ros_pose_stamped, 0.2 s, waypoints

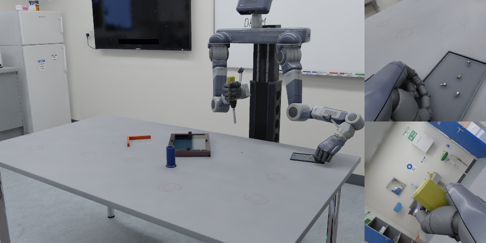R 548 162 338, 63 76 14, 76 -65 7, 0, tips 36 63 103, 20 35 71, 6 34 71, -9 29 68, -21 28 67. L 347 475 -1, -8 -33 -94, -95 32 -3, 0, tips 18 -38 107, 19 -53 108, 6 -43 74, -10 -40 66, -21 -39 60. Base. Camera 1998 937 602, -78 -58 -24, -59 81 -2
right_pose: {position: {x: 0.5484, y: 0.1623, z: 0.3382}, orientation: {x: -0.582, y: -0.300, z: -0.696, w: 0.295}}
right_gripper: {position: 0.0000}
right_thumb: {thumb_x: 0.0361, thumb_y: 0.0635, thumb_z: 0.1028}
right_index: {index_x: 0.0196, index_y: 0.0354, index_z: 0.0711}
right_middle: {middle_x: 0.0056, middle_y: 0.0339, middle_z: 0.0711}
right_ring: {ring_x: -0.0089, ring_y: 0.0290, ring_z: 0.0679}
right_little: {little_x: -0.0207, little_y: 0.0280, little_z: 0.0665}
left_pose: {position: {x: 0.3468, y: 0.4749, z: -0.0007}, orientation: {x: 0.573, y: -0.801, z: 0.112, w: 0.132}}
left_gripper: {position: 0.0000}
left_thumb: {thumb_x: 0.0183, thumb_y: -0.0381, thumb_z: 0.1065}
left_index: {index_x: 0.0190, index_y: -0.0531, index_z: 0.1078}
left_middle: {middle_x: 0.0064, middle_y: -0.0433, middle_z: 0.0742}
left_ring: {ring_x: -0.0103, ring_y: -0.0400, ring_z: 0.0663}
left_little: {little_x: -0.0210, little_y: -0.0393, little_z: 0.0598}
base: {forward: 0.0000, left: 0.0000, turn_left: 0.000}

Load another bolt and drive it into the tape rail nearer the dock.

right_pose: {position: {x: 0.5490, y: 0.1623, z: 0.3379}, orientation: {x: -0.588, y: -0.304, z: -0.692, w: 0.288}}
right_thumb: {thumb_x: 0.0343, thumb_y: 0.0739, thumb_z: 0.0958}
right_index: {index_x: 0.0206, index_y: 0.0444, index_z: 0.0531}
right_middle: {middle_x: 0.0054, middle_y: 0.0448, middle_z: 0.0561}
right_ring: {ring_x: -0.0108, ring_y: 0.0429, ring_z: 0.0518}
right_little: {little_x: -0.0216, little_y: 0.0409, little_z: 0.0454}
left_pose: {position: {x: 0.3476, y: 0.4743, z: -0.0022}, orientation: {x: 0.572, y: -0.801, z: 0.113, w: 0.132}}
left_gripper: {position: 0.0004}
left_thumb: {thumb_x: 0.0172, thumb_y: -0.0399, thumb_z: 0.1062}
left_index: {index_x: 0.0190, index_y: -0.0509, index_z: 0.1076}
left_ring: {ring_x: -0.0104, ring_y: -0.0399, ring_z: 0.0663}
left_little: {little_x: -0.0207, little_y: -0.0394, little_z: 0.0598}
base: {forward: 0.0007, left: 0.0003, turn_left: 0.000}
